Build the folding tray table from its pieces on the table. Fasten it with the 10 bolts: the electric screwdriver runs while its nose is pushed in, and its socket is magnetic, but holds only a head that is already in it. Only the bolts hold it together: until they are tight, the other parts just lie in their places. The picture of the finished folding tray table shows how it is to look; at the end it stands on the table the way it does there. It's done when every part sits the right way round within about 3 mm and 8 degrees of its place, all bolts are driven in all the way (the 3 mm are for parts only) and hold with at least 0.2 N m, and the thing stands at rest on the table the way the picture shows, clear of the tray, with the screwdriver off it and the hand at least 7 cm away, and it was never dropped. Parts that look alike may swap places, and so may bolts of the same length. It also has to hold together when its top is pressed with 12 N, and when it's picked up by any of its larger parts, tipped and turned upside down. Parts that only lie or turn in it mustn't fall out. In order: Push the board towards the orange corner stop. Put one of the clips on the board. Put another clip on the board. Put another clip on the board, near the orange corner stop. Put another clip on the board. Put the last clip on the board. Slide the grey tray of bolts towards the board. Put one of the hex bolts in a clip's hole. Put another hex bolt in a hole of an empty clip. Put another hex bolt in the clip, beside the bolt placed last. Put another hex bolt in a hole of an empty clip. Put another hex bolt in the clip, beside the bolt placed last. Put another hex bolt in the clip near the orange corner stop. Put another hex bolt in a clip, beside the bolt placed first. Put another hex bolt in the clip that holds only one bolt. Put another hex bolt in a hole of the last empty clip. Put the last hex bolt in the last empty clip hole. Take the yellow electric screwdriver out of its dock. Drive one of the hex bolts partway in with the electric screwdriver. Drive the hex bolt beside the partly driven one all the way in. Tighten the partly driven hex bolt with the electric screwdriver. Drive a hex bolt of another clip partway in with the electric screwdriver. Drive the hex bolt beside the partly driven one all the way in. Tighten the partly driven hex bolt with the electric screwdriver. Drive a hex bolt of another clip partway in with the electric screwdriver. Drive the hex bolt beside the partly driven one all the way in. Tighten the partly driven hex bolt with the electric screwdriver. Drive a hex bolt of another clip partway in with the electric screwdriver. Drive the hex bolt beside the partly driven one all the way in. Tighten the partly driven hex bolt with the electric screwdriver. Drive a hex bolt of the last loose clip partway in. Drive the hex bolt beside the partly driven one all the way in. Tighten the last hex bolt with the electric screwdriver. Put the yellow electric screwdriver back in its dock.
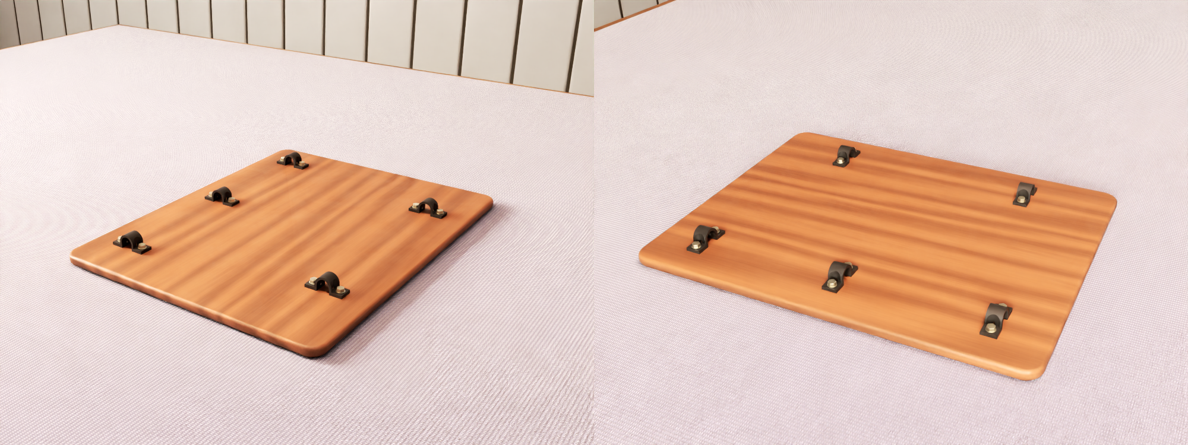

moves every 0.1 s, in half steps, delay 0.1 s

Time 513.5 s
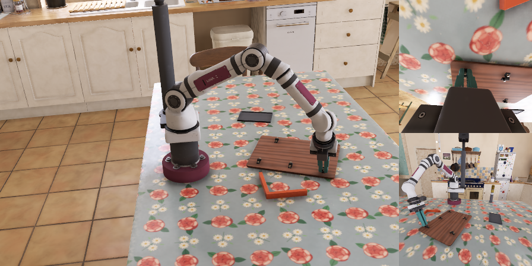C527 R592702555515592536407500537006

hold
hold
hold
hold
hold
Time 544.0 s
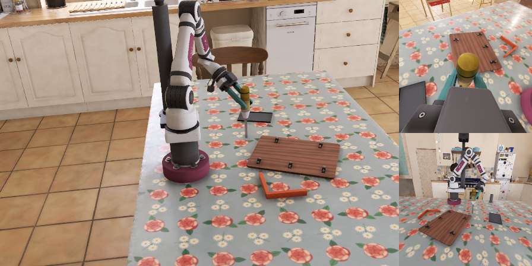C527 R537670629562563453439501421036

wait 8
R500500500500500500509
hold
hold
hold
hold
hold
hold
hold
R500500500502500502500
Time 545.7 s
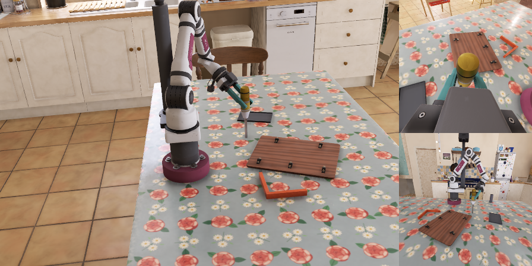C527 R537670629562563453439501421036

R500502500505500505500
R498502502506500507500
R498502502508500511500
R498502502511500512500
R498504500511500514500
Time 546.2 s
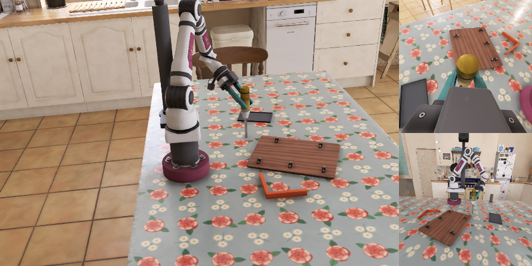C527 R537670630558569457439501421036

R498502502511500516500
R496502503514500520500
R496502503517500521500
R496504503517500521500
R496504503517500521500
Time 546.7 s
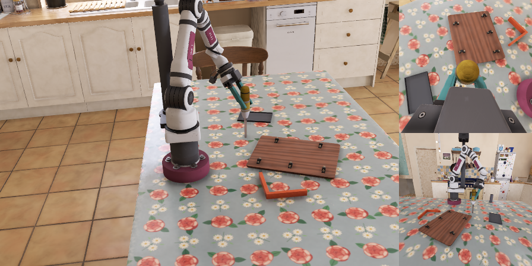C527 R536671630544584467439501421036

R496506503519500523500
R496504503519500523500
R500498500497500496500
hold
hold
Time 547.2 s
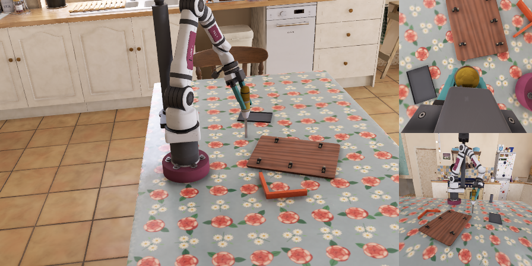C527 R535672631538588472439501421036

hold
hold
R500498500
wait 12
R500500500502500502500
R498502500506500507500
R498502502508500511500
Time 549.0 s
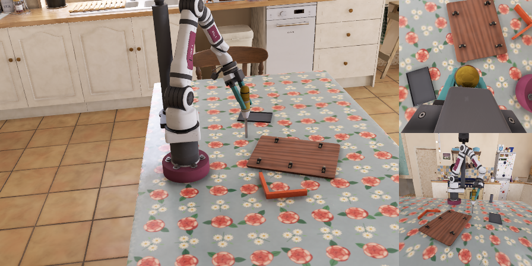C527 R535672631538588472439501421036

R498504502511500514500
R496502503513500516500
R496500503516500517500
R496500503516500519500
R496502503517500521500
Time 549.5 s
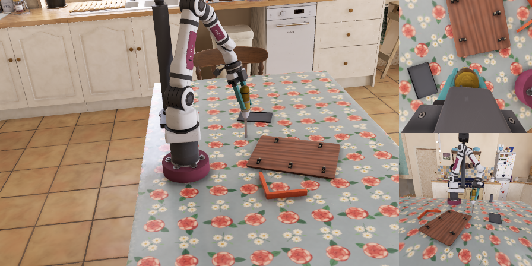C527 R535672631526595481439501421036

R496502503517500521500
R496500503514500520500
R497500505514500518500
R496500503513500516500
R496500503511500512500
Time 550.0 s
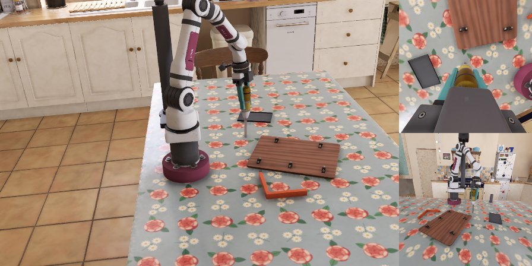C527 R534672632509599494439501421036

R498502502508500509500
R498500502506500507500
hold
hold
hold
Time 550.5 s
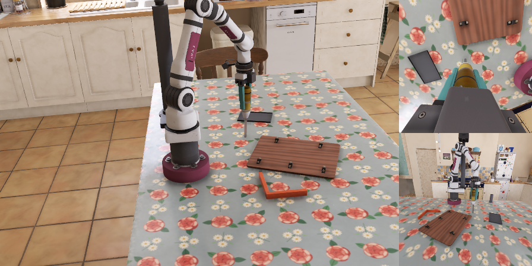C527 R534672632502600500439501421036

hold
hold
hold
hold
hold
hold
hold
hold
hold
hold
hold
hold
hold
hold
R500500500500500500490
hold
hold
R500498500
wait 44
R500492500
R500482500
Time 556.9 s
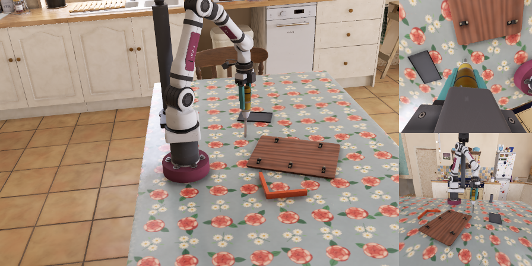C527 R534672632502600500439501421036

R504468497500496500500
R507460496500488500500
R513464495500476500500
R521470494500462500500
R527478490500450498500
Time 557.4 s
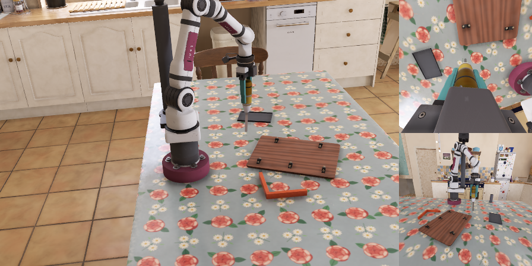C527 R535665631502600500446501416036

R528484486500444498500
R529486484500444498500
R531486483500444498500
R531490481499442496500
R531492479499442496500
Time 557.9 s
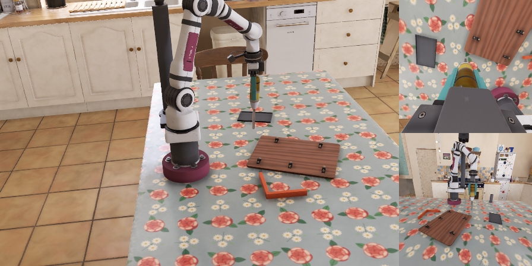C527 R544660628503600502497502400036

R528492478500442498500
R528494478500442498500
R531494479499442496500
R531494481499442496500
R529494482500444498500
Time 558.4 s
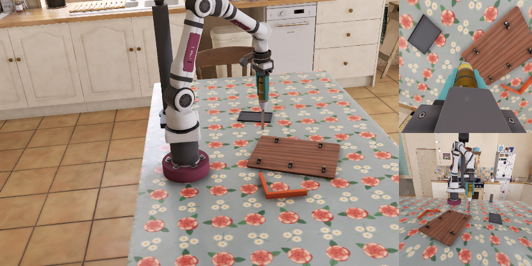C527 R551659623504600503543501410036

R531496479500444498500
R528496478500442498500
R528498476502442498500
R524502477502450498500
R520506478500458498500
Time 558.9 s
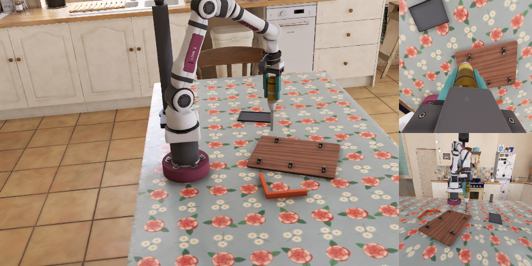C527 R559659617503600506585500448036

R513508485500472498500
R507508494500486500500
R502504500
hold
hold
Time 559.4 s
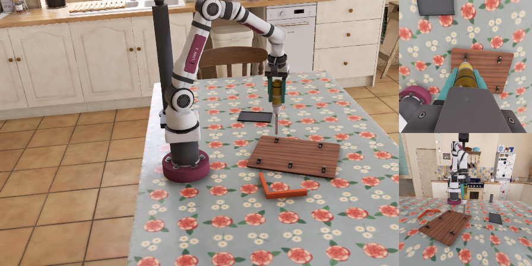C527 R562661614503600506593500463036

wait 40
R500500500
R500504498
R499508496
R499514494
R498518492
